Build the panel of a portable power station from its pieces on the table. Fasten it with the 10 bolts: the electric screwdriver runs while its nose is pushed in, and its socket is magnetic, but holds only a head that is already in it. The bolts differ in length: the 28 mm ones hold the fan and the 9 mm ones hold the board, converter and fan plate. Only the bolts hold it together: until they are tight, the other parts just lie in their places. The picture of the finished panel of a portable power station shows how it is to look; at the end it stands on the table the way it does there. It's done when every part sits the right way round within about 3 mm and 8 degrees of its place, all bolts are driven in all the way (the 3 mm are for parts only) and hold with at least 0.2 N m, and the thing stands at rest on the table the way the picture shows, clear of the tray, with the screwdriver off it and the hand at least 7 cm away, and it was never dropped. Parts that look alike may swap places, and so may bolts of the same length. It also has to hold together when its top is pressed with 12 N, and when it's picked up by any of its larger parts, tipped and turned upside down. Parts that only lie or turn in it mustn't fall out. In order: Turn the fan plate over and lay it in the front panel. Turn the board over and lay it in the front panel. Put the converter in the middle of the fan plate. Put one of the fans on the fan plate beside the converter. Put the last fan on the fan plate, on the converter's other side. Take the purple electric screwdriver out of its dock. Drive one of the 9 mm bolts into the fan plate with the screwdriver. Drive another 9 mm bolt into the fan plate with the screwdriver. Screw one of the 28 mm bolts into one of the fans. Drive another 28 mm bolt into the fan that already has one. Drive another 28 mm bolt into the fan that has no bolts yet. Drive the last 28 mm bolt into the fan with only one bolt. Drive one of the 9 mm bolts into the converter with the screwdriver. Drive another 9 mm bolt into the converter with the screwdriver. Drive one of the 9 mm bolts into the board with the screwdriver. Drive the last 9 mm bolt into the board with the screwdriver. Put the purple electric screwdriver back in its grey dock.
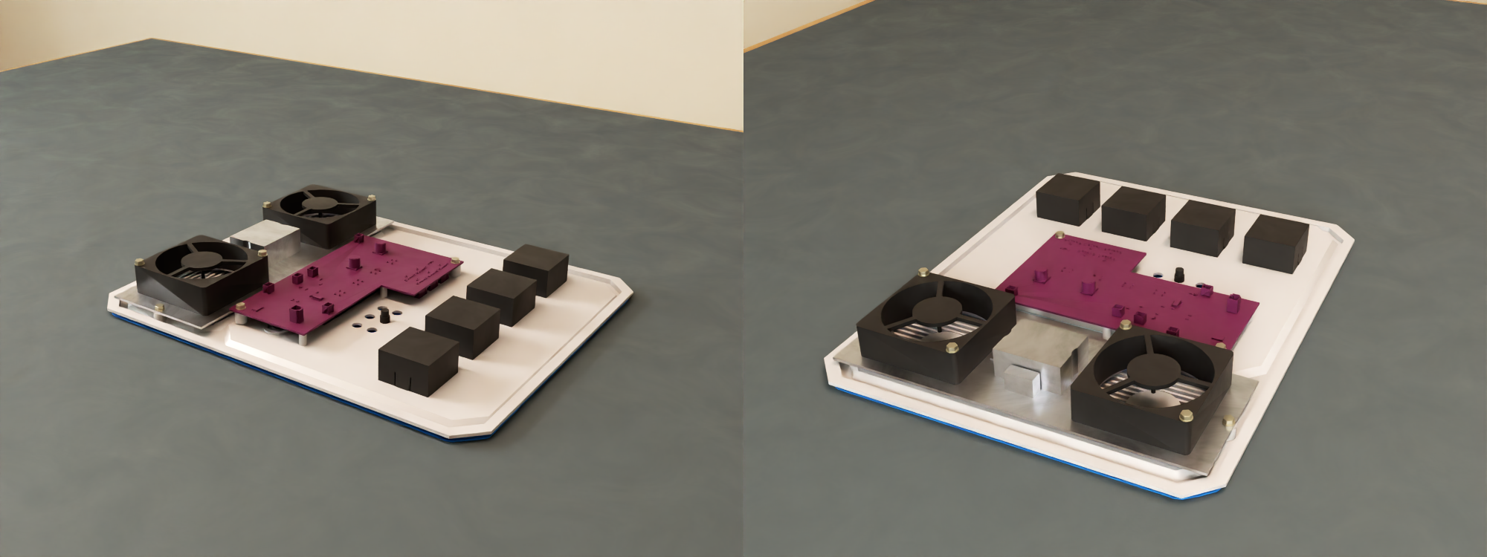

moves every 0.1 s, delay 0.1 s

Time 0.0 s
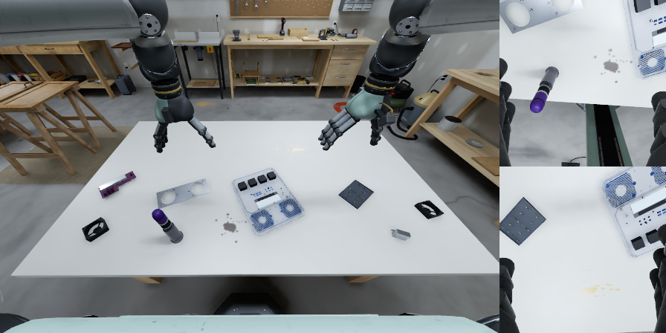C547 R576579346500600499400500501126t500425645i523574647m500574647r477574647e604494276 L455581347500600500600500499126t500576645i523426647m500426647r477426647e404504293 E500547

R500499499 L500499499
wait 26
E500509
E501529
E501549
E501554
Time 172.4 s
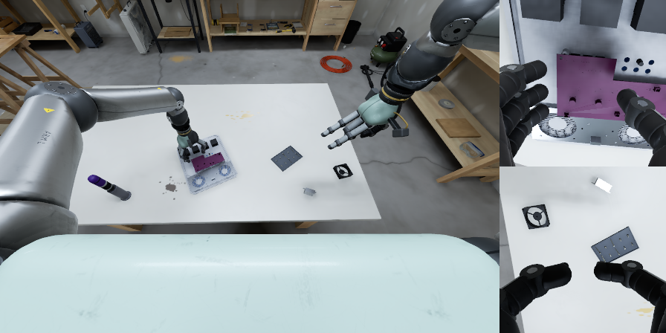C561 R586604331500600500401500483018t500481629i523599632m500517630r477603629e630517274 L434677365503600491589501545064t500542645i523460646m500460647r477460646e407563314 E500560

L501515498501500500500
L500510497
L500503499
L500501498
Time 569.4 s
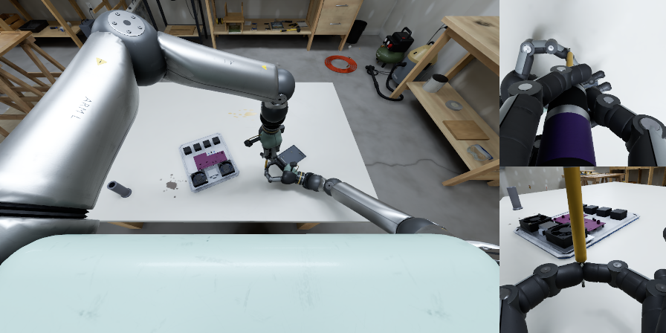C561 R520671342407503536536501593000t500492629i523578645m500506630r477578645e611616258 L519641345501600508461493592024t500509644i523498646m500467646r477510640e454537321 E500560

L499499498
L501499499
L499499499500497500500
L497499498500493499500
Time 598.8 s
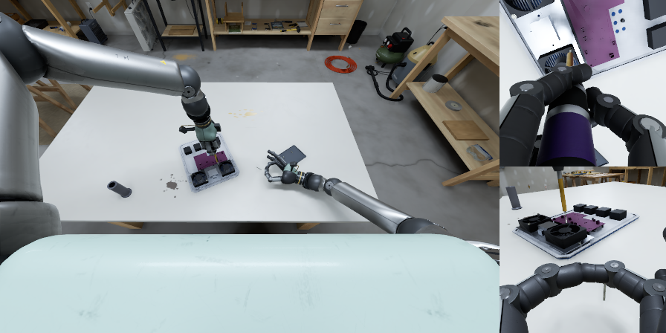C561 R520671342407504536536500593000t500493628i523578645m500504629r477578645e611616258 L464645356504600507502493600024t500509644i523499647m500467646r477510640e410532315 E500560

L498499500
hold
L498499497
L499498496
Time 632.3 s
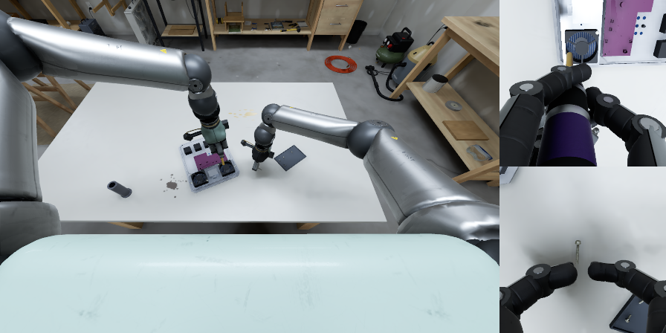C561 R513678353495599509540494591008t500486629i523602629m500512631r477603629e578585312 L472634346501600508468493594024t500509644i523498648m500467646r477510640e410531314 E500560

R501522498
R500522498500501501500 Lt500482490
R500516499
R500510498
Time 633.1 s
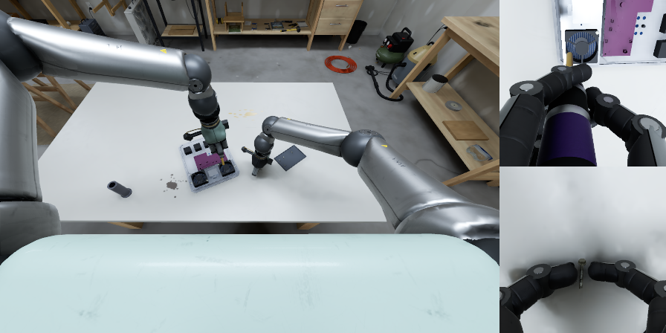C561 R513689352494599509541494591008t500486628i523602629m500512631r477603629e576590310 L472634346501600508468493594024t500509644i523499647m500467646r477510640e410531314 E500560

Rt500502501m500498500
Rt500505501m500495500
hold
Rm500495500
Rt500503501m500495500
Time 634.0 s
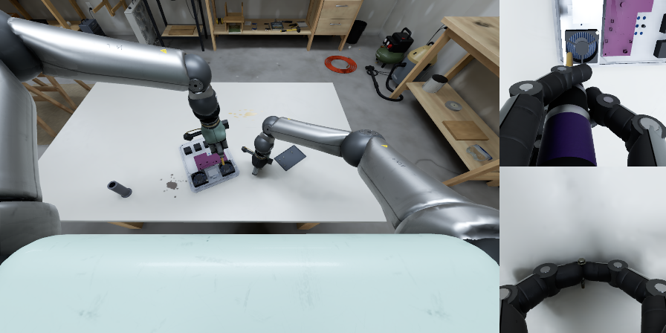C561 R513689352494599509541494591000t500491628i523602630m500506630r477602630e576590310 L472634346501600508468493594024t500509644i523499647m500467646r477510640e410531314 E500560

R501501499t500503499i500494505m500495498r500494505
Ri500494505m500496499r500494505
R501499498r500494505
R501497498i500496503r500494504
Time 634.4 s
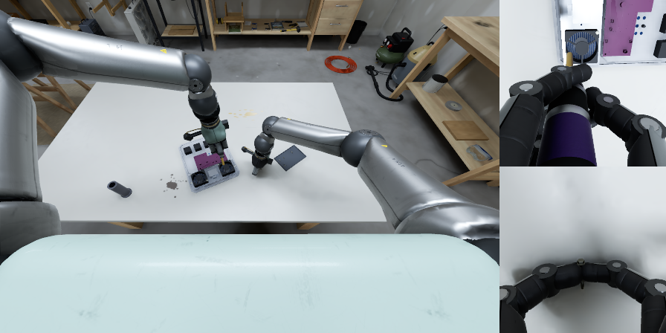C561 R513689352494599509541494591000t500491628i523595635m500506630r477595635e576590310 L472634346501600508468493594024t500509644i523499647m500467646r477510640e410531314 E500560

R501494499i500498501r500496503
R500490499t500503498i500499501m500495497r500497502
R500485499t500504498i500497502m500494497r500496502
R500483499i500495503m500494496r500496502e501490505
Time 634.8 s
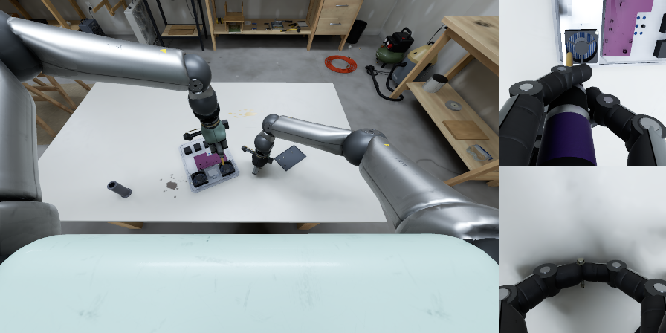C561 R513685352494599509541494591000t500492629i523593637m500505631r477590639e577589310 L472634346501600508468493594024t500509644i523499647m500467646r477510640e410531314 E500560

R500485499t500505497i500497502m500493496r500495503
R500488499t500503498i500496502m500495497r500494503
R500493499r500497502
Ri500498501r500501500
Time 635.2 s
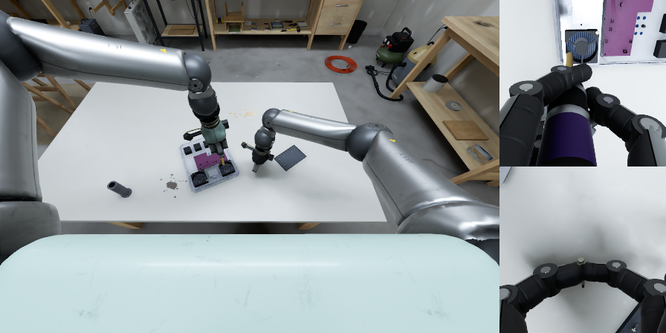C561 R513680352494599509541494591000t500492629i523587640m500505631r477584642e578586311 L472634346501600508468493594024t500509644i523499647m500467646r477510640e410531314 E500560

Rr500503498
hold
Ri500501499r500502499
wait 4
Rm500495498r500500499
hold
hold
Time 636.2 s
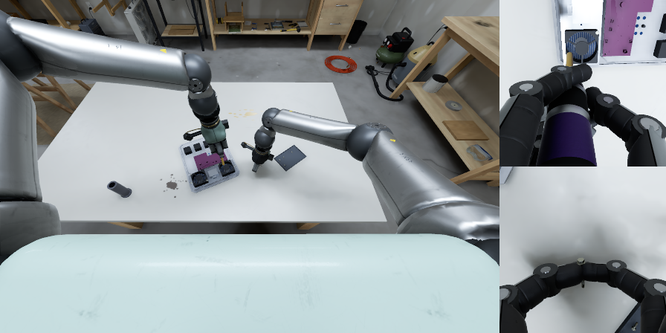C561 R513680352494599509541494591000t500492629i523588640m500505631r477588640e578586311 L472634346501600508468493594024t500509644i523499647m500467646r477510640e410531314 E500560

Rr500501500
hold
hold
hold
hold
hold
hold
hold
hold
hold
hold
hold
hold
hold
Rm500496498
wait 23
R500498499
R500494499
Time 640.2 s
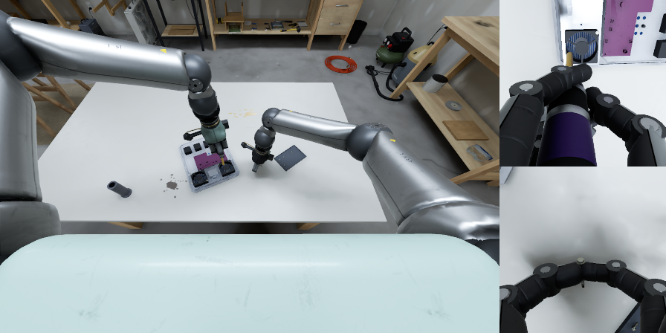C561 R513680352494599509541494591000t500492629i523588640m500505631r477589640e578586311 L472634346501600508468493594024t500509644i523499647m500467646r477510640e410531314 E500560

R502490498500499500500
R509484494500497502500
R517480489499493504500
R529481483498488507500
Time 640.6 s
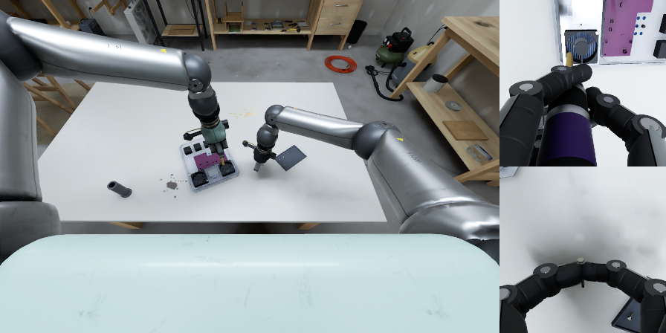C561 R516674350491599508537495593000t500492629i523588640m500505631r477589640e585584310 L472634346501600508468493594024t500509644i523499647m500467646r477510640e410531314 E500560

R539484479498484510500 L502498498
R543487476500482514500t500504497 L506498498
R541488476502483518500e567492457 L512498499500501500500
R533492478505488524500 L520497499500503500500
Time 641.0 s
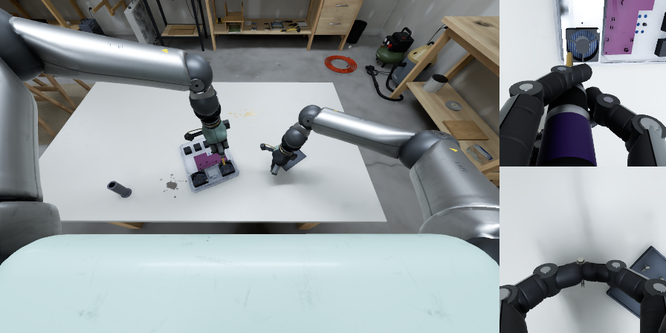C561 R533668340470595504513500599000t500492629i523588640m500505631r477589640e613581296 L474634346501600508468493595024t500509644i523499647m500467646r477510640e412531315 E500560

R522495484508495530500 L528497500500505500500
R509499491510502533500 L537496499500506500500
R497502498509508533500 L543494499500506500500
R488506503507511533500 L546494498500506500500
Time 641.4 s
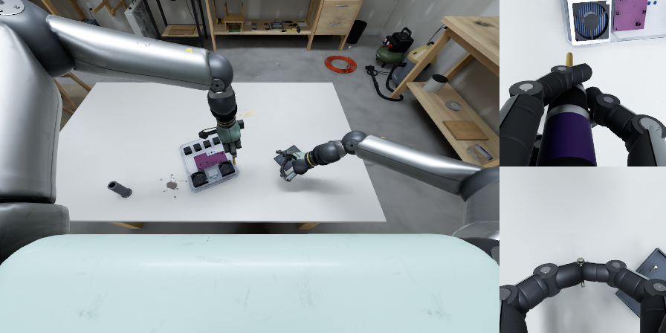C561 R536667336432571516515492598000t500492629i523588640m500505631r477589640e630584272 L490633346502600507476493597024t500509644i523499647m500467646r477510640e424531319 E500560

R483508506505511533500 L546495498500507500500e544498506
R480509506504510533500e487535485 L547495499501507499500
R480508506504509532500 L545494498501506499500
R479508505504506528500 L540496498500506500500
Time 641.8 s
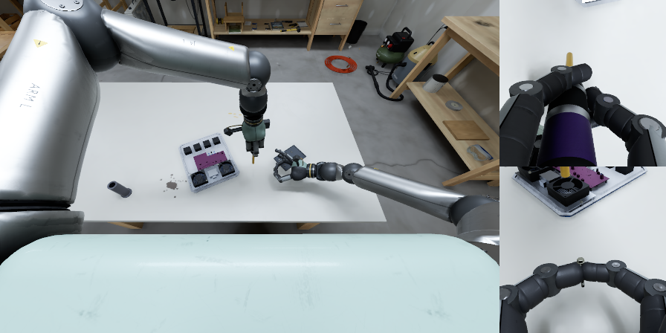C561 R528669340410530531532497595000t500492629i523588640m500505631r477589640e625598264 L511631345503600508486493599024t500509644i523499647m500467646r477510640e443531320 E500560

R478508504504504523500 L531499499500505500500
R481507504504502517500 L518503499
R487504503503501510500 L505505499
R492501501 L499503500
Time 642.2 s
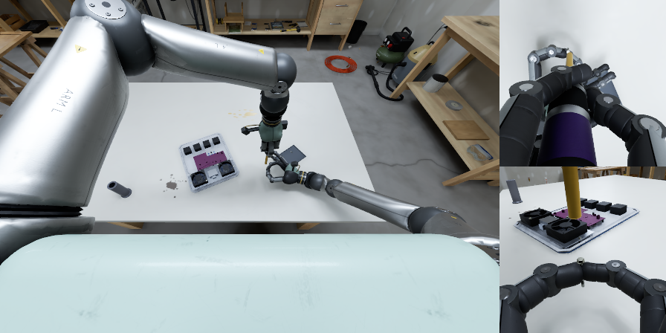C561 R520671342406505535535500594000t500492629i523588640m500505631r477589640e614611264 L520633345503600507490493599024t500509644i523499647m500467646r477510640e452532320 E500560

R496500499501501501500 L499500499
hold
Rm500497499
hold
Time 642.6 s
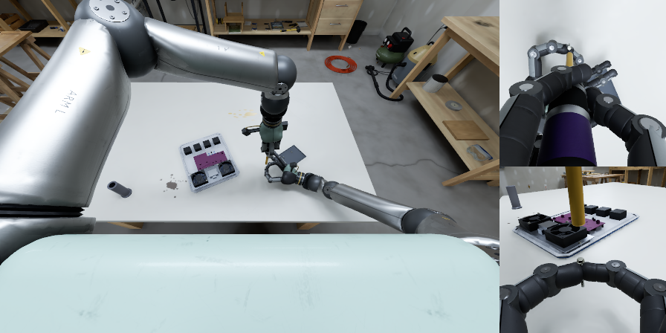C561 R520671342407503536536500593000t500492629i523588640m500505631r477589640e613612263 L520633345503600508490493599024t500509644i523499647m500467646r477510640e452533320 E500560

hold
hold
hold
hold
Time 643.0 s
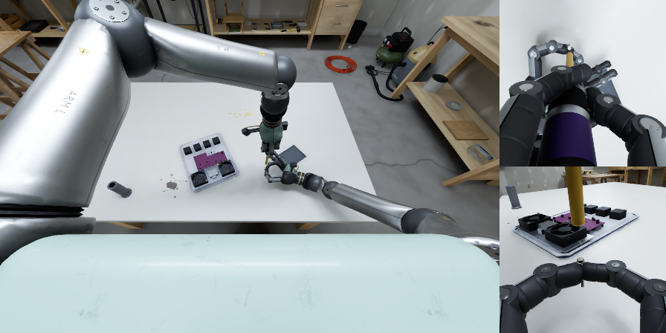C561 R520672342407503536536500593000t500492629i523588640m500505631r477589640e613612263 L520633345503600508490493599024t500509644i523499647m500467646r477510640e452533320 E500560

hold
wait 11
L499500498500501500500
L499504498500504500500
L499508498500507500500
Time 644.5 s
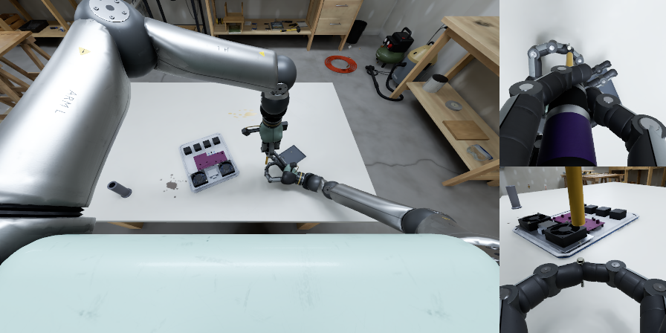C561 R520672342407503536536500593000t500492629i523588640m500505631r477589640e613612263 L520634345503600508492493599024t500509644i523499647m500467646r477510640e452533320 E500560

L499513498500510500500
L500514498500510500500
L500511499500506499500
L499505500500502499500
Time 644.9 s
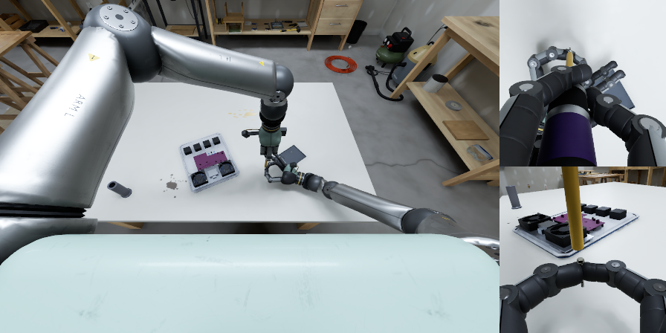C561 R520672342407503536536500593000t500492629i523588640m500505631r477589640e613612263 L521640345504600507505493600024t500509644i523499647m500467646r477510640e453536321 E500560

L498501500
L498500499
L498499497
hold
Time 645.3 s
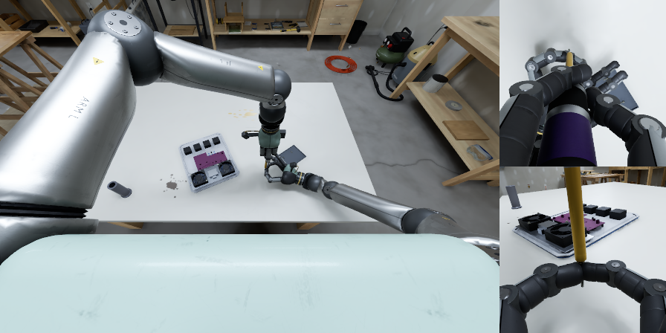C561 R520672342407503536536500593000t500492629i523588640m500505631r477589640e613612263 L520641345504600507506493600024t500509644i523499647m500467646r477510640e453537321 E500560

L500499499
L500499500500499500500
L498499499500495500500
L497499499500492500500
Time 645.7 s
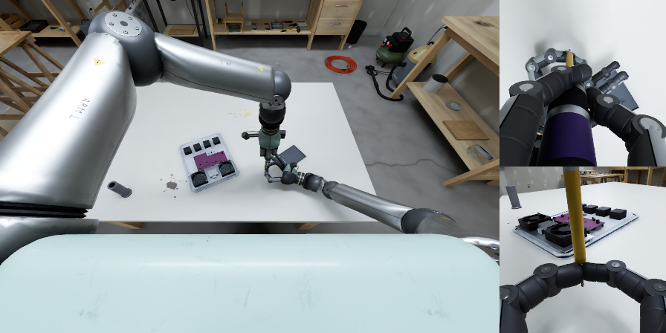C561 R520672342407503536536500593000t500492629i523588640m500505631r477589640e613612263 L520642345504600507504493600024t500509644i523499647m500467646r477510640e453537321 E500560

L498499499500492500500
L499499499500497500500
L500498499500506500500
L500498500500513500500e504494499
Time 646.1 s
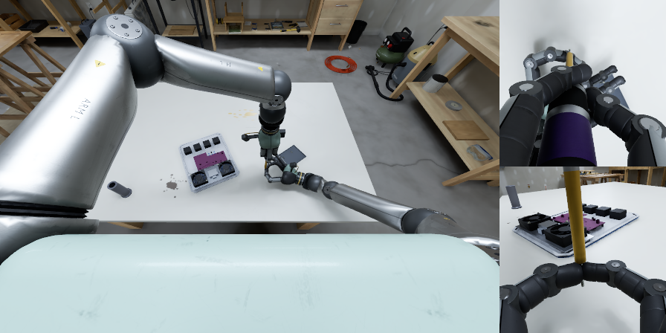C561 R520672342407503536536500593000t500492629i523588640m500505631r477589640e613612263 L520642345504600507497493600024t500509644i523499647m500467646r477510640e453538321 E500560

L500499498500515500500
L500499497500512500500
L499500498500501500500
L499499499500494500500
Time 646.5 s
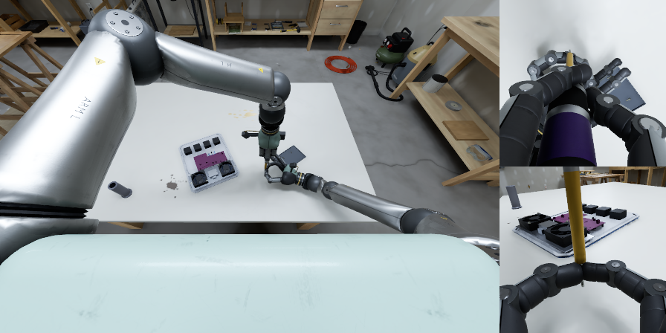C561 R520672342407503536536500593000t500492629i523588640m500505631r477589640e613612263 L520642345505600506515493599024t500509644i523499647m500467646r477510640e453537321 E500560

Rt500504497 L499499499500495500500
hold
L499498499
L499497498
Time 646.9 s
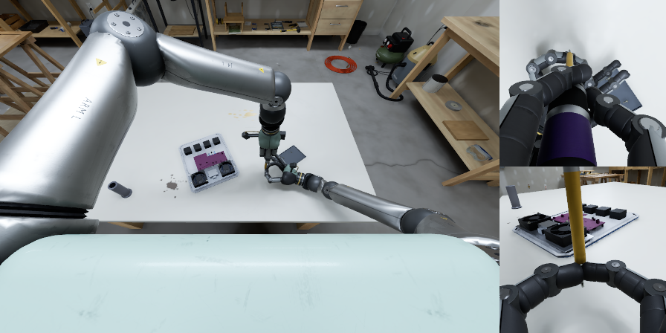C561 R520672342407503536536500593000t500492628i523588640m500505631r477589640e613612263 L520642345504600507509493599024t500509644i523499647m500467646r477510640e454537321 E500560

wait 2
L499497499
hold
L499498499
hold
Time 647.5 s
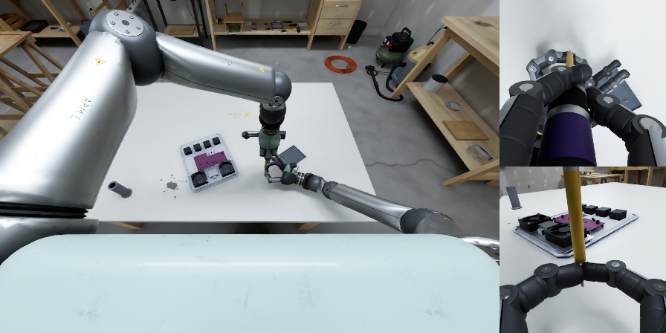C561 R520672342407503536536500593000t500492628i523588640m500505631r477589640e613612263 L520642345504600507509493599024t500509644i523499647m500467646r477510640e453537321 E500560

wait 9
Rt500503498
Rt500501500m500499500
Rt500499500m500501500
hold
Rt500499500m500501500
Rt500498500m500502500
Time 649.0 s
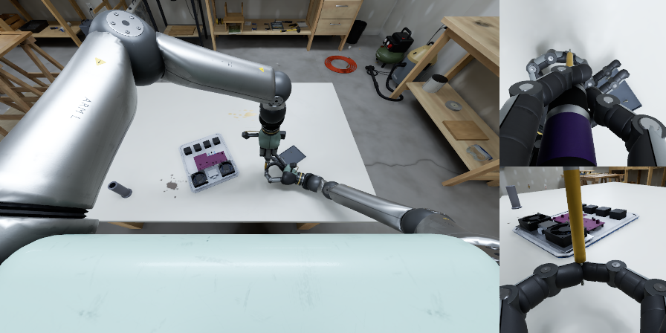C561 R520672342407503536536500593000t500491629i523588640m500506631r477589640e613612263 L521642345504600507509493599024t500509644i523499647m500467646r477510640e453537321 E500560

Rt500496500m500504500
Rt500494500i500505497m500507500r500504497
Ri500509494r500509494
Ri500510493r500511492
Ri500509493r500509493
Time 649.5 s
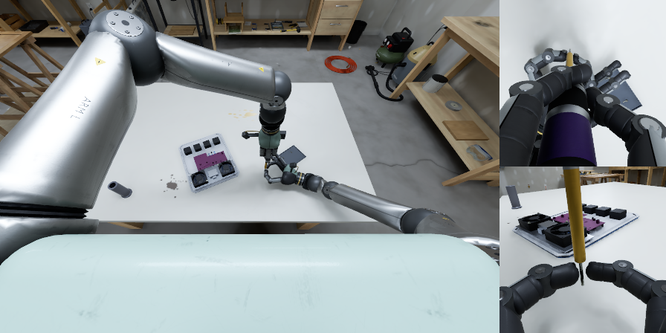C561 R520672342407503536536500593008t500486629i523594636m500512631r477595636e613612263 L520642345504600507509493599024t500509644i523499647m500467646r477510640e453537321 E500560

Ri500506495
Ri500504497r500503497
Ri500503498
Rr500502498 L498498499
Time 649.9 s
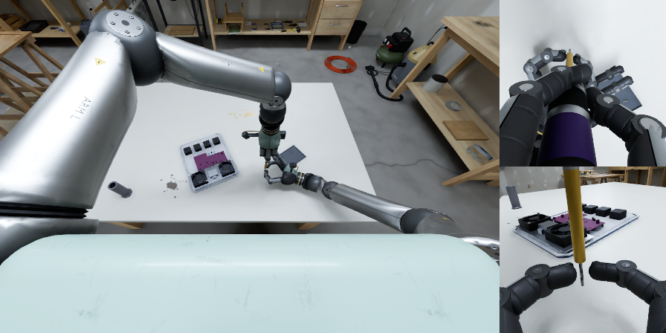C561 R520672342407503536536500593010t500485628i523602630m500513631r477601631e613612263 L520642345504600507509493599024t500509644i523499647m500467646r477510640e453537321 E500560

Rr500504497 L496495500
R500499499 L491492501
R504497498498500497500r500502498 L481491503
R508496496497499493500 L470493503500499500500
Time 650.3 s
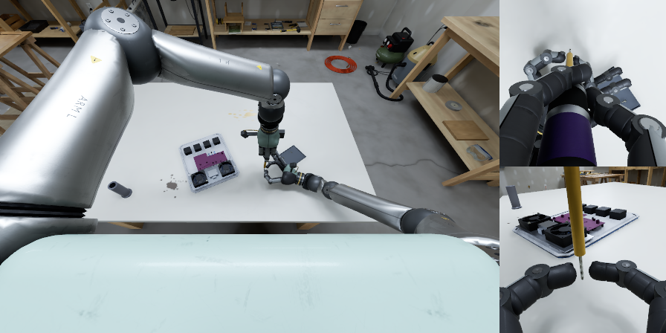C561 R520672342407504536536500593010t500485628i523603629m500513631r477603629e614611263 L518640346504600507509493599024t500509644i523499647m500467646r477510640e449535321 E500560

R514493494496499486500 L460496504500497500500
R520491492495498479500 L453499503500497500500
R522490491495495472500 L450500502500497500500e459496496
R519490491496492468500 L451500501500497500500
